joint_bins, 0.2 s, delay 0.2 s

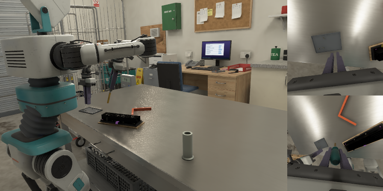R joints 93 34 -90 102 -78 69 100, 448 -21 210, 0 40 -92, -54 -77 -34, 30. L joints 84 44 -98 102 -92 82 59, 428 200 80, -9 0 -100, 0 -100 0, 12. Torso joints 360. Base. Camera -490 -983 472, 77 59 -25, 59 -80 -6

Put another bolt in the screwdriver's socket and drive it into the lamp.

128 128 128 128 128 128 128 0 121 133 128 101 145 127 124 24 128 128 128 128
